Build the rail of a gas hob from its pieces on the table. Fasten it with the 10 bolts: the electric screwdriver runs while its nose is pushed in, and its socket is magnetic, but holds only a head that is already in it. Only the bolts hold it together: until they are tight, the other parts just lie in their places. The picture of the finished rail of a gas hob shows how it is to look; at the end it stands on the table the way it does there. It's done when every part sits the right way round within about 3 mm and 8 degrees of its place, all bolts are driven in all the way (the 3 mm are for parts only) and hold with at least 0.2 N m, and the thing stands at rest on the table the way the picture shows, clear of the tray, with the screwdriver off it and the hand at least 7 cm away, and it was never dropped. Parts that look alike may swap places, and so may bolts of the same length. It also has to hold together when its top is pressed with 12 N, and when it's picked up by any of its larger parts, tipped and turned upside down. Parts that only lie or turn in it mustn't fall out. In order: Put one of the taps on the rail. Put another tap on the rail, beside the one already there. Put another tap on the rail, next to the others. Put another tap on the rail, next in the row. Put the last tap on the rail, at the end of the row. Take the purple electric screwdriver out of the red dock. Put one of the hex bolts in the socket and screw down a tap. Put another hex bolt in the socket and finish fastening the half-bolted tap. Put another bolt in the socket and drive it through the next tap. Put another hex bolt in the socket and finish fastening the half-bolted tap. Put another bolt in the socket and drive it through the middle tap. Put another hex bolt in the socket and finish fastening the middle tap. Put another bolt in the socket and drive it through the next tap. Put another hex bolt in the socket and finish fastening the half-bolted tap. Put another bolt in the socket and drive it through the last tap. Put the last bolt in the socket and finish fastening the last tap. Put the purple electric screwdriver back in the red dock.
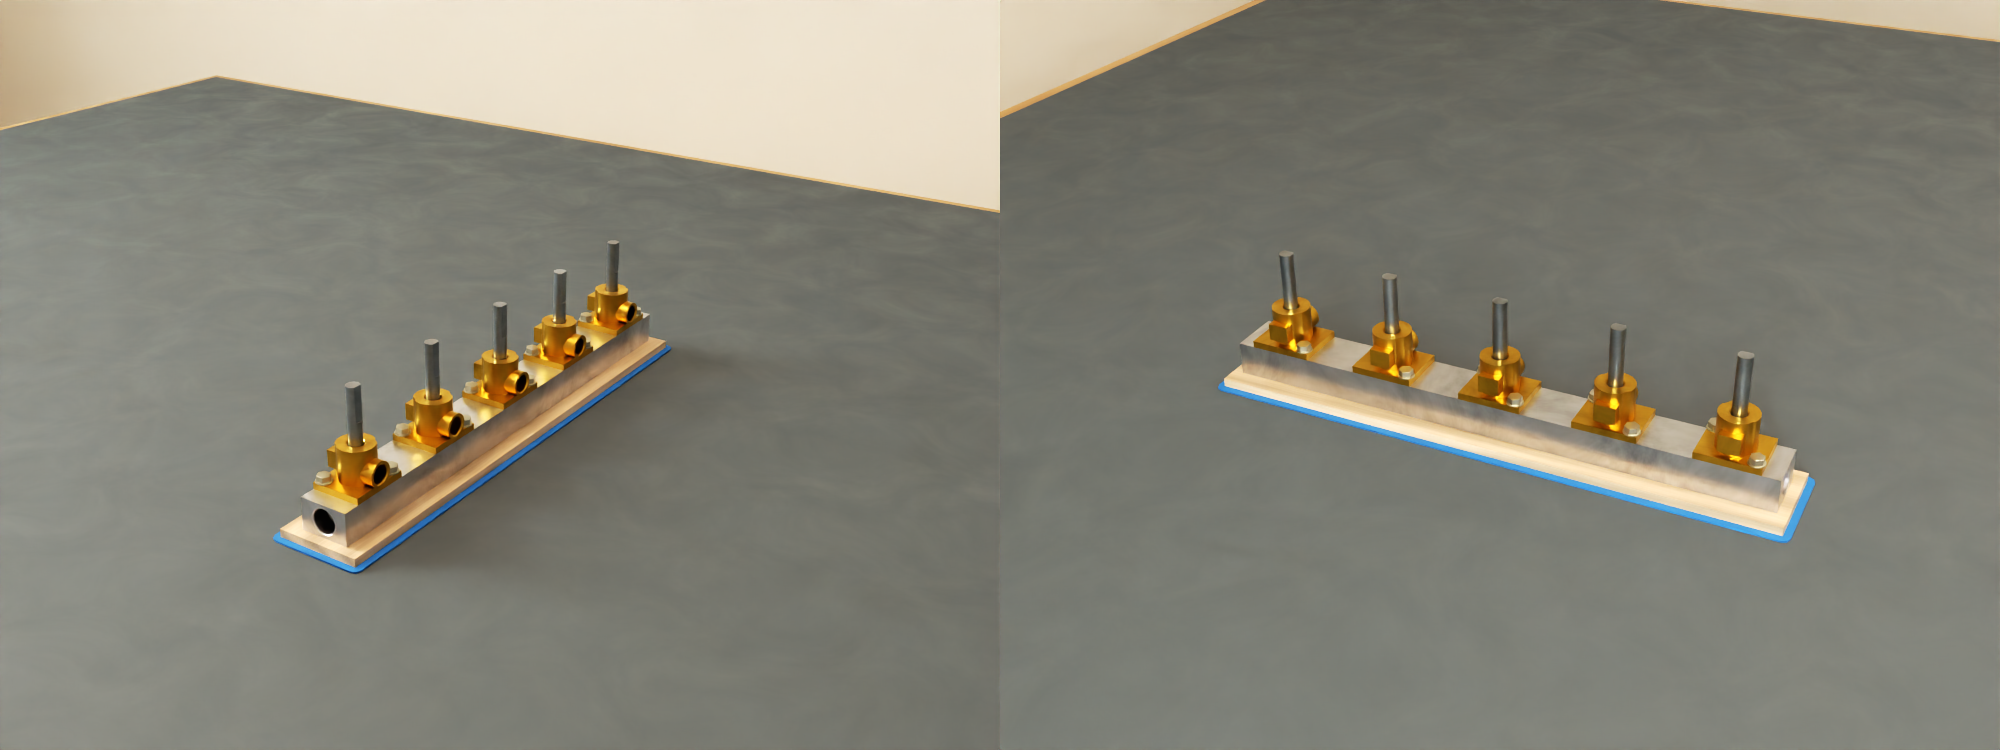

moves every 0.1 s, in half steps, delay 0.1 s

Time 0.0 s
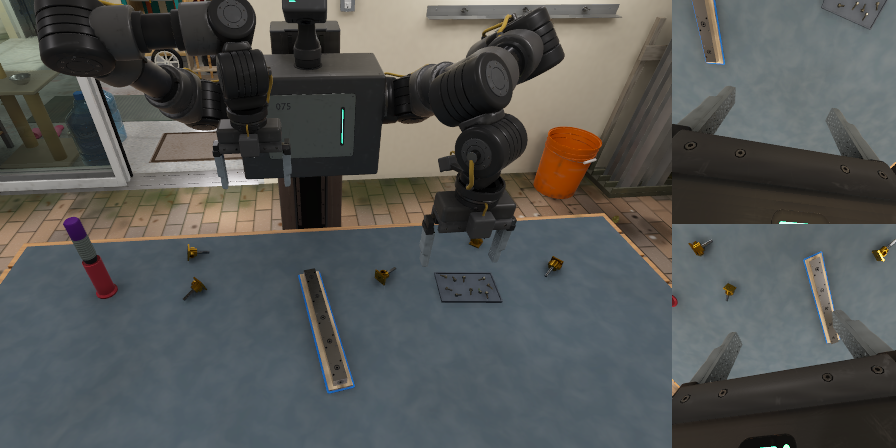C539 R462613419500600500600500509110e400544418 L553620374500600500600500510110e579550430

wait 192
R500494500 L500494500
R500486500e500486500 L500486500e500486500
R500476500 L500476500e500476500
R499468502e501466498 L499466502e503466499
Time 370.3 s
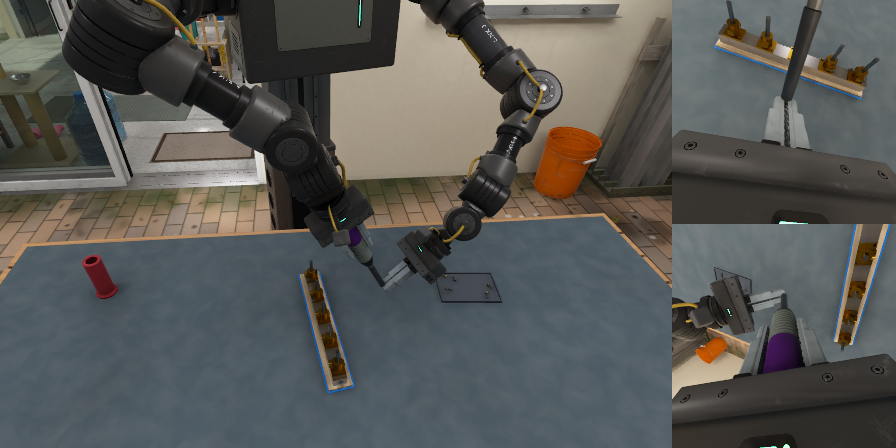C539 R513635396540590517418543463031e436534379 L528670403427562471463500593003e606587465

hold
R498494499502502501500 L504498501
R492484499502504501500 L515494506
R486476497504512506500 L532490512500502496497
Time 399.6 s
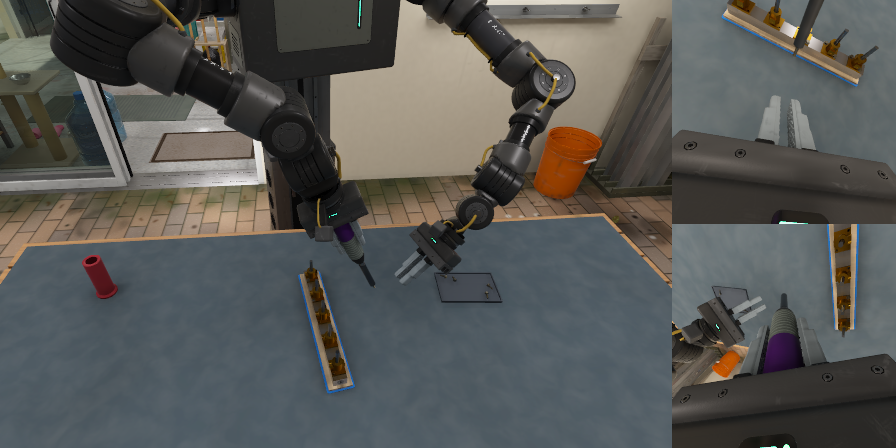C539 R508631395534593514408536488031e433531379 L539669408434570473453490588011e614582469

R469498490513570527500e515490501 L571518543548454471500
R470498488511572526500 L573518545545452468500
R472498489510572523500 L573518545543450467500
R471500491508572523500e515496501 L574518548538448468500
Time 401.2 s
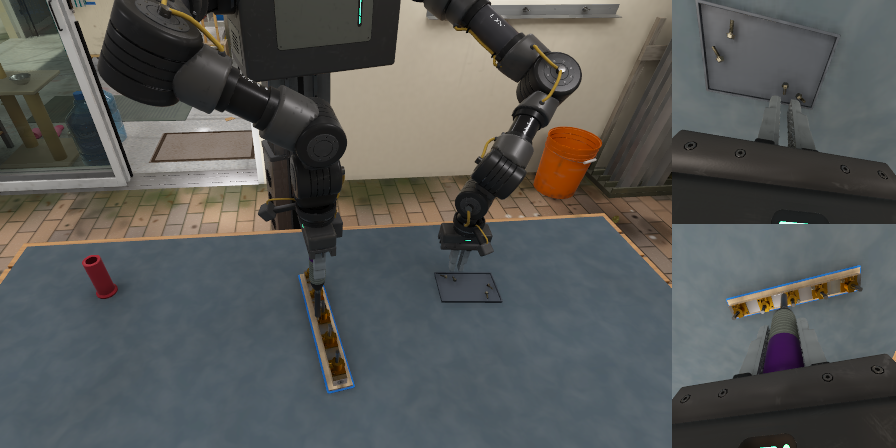C539 R492643390499600500476500597031e443538380 L577683431500600500400500502011e613578466

hold
R499498502
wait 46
R500502500 L500508500
R500510500 L500518500
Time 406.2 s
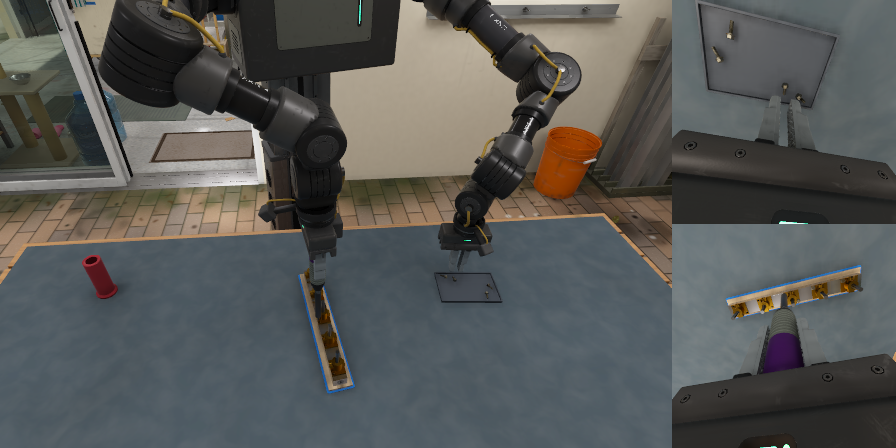C539 R492643390499600500476500597031e443538380 L577683431500600500400500502011e613578466

R501514503501500498500 L499526502
R501512503 L502524501
R502506501 L500522500
R502502501 L500518500
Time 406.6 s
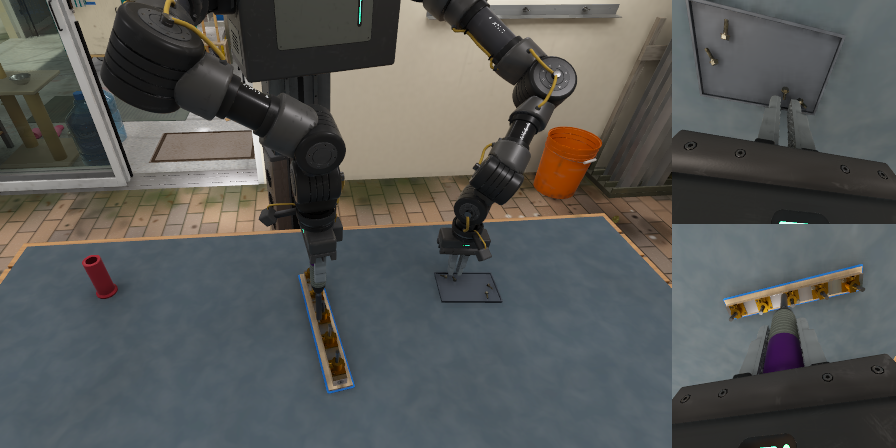C539 R492646390500600501476500597031e443541380 L577688431500600500400500502011e611581466

R503500503 L499516502
R500500506 L500512500
R497498503 L498508499
R496498499
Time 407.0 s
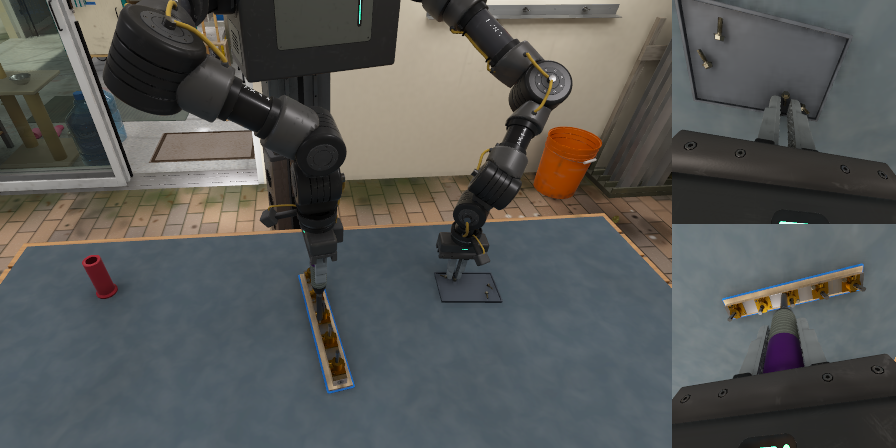C539 R492646390500600500476500597031e444541380 L577691431500600500400500502011e610583466

R499498497
R503498497
R504498501
R500498504
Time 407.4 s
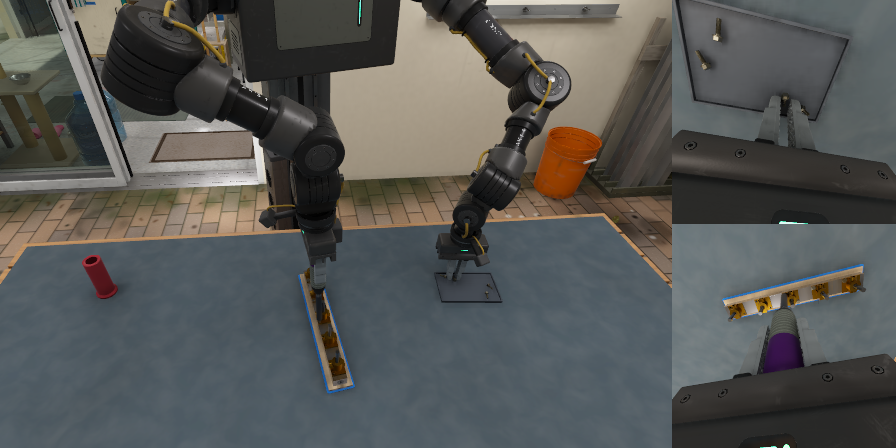C539 R492646390500600501476500597031e443541380 L577691431500600500400500502011e609583466

hold
R494498498
R499498497
R503500497
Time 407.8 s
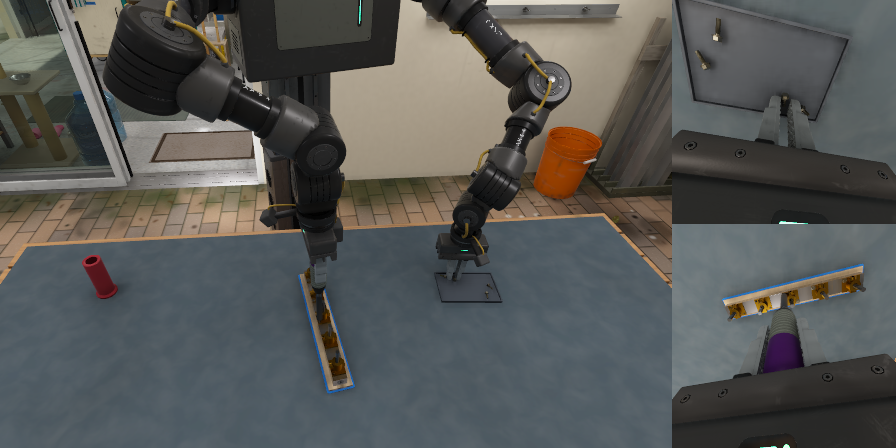C539 R492646390500600500476500597031e443541380 L577691431500600500400500502011e609583466

R506500502
R502498507
R496498505
R494498500e498494499
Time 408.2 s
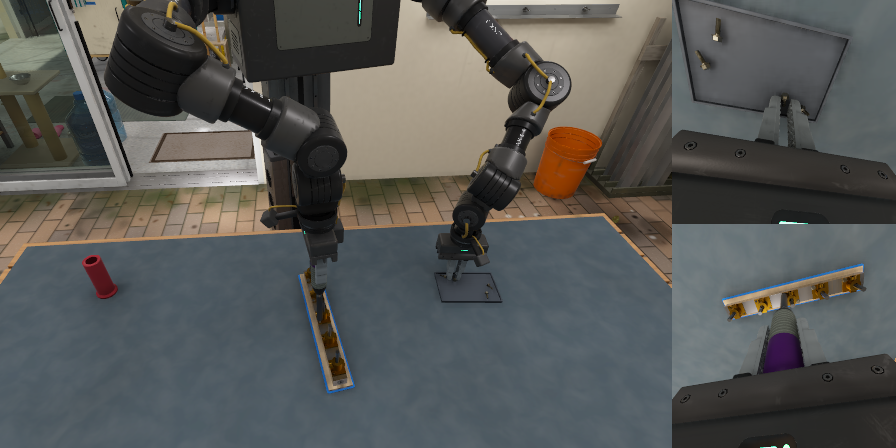C539 R493646391500600500476500597031e444541380 L577691431500600500400500502010e609583466

R498498495
R506498496
hold
R501500503499500502500
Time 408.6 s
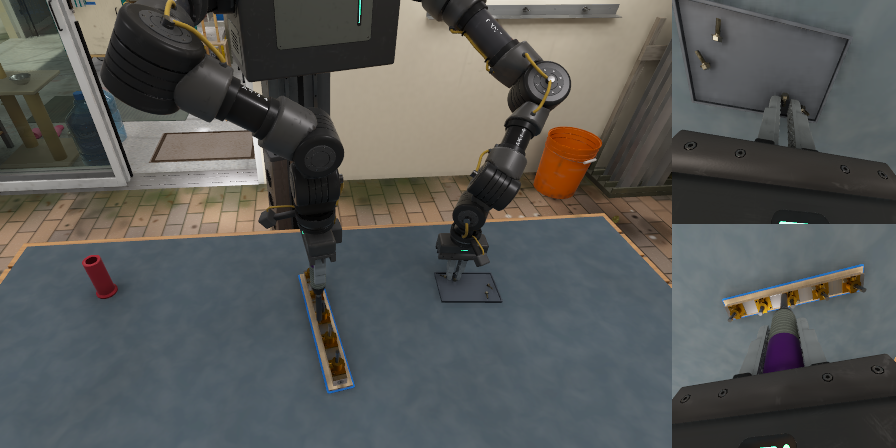C539 R492646390500600501476499597031e444541380 L577691431500600500400500502011e609583466

R499498504
hold
hold
hold
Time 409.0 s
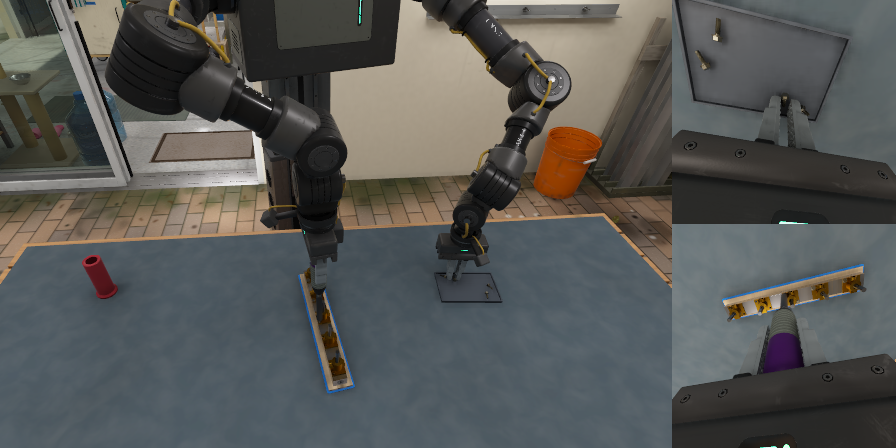C539 R492647390500600500476500597031e444541380 L577691431500600500400500502011e609583466

hold
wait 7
R499500502 L502502501500502500489
R500506500
R500510500
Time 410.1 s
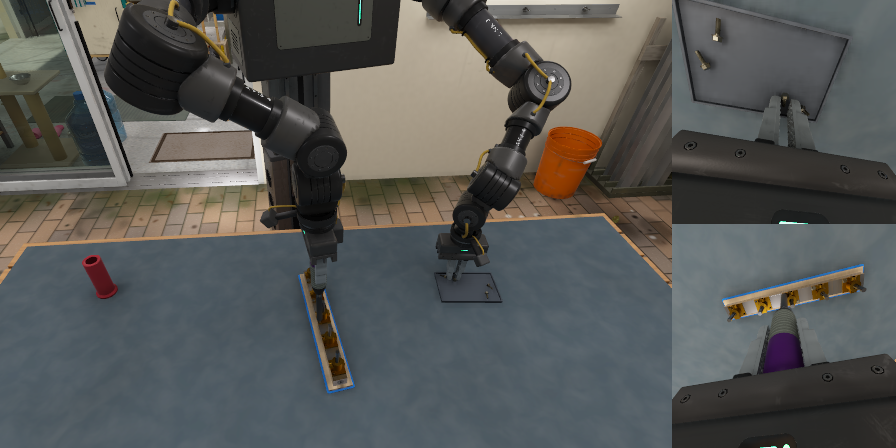C539 R492647390500600500476500597031e444541380 L577691431500600500400500503010e609583466

R500510500
R500508500
R500512500
R500514500
